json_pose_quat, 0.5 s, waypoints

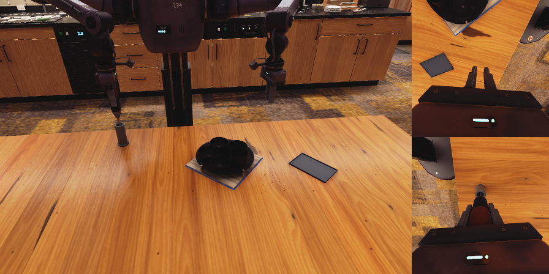R 407 -231 964, 0 0 -100, 99 12 0, 37. L 440 377 958, 0 0 -100, -98 -19 0, 16. Base. Camera 1382 53 1420, -83 6 -55, 8 100 -1
{"right": {"position": [0.407, -0.231, 0.964], "rotation": [0.001, -0.663, -0.748, 0.000], "gripper": 0.037}, "left": {"position": [0.440, 0.377, 0.958], "rotation": [0.000, 0.772, -0.636, 0.003], "gripper": 0.016}, "base": [0.000, 0.000, 0.000]}

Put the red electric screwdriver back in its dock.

{"right": {"position": [0.407, -0.232, 0.922], "rotation": [0.001, -0.663, -0.749, -0.001], "gripper": 0.027}}
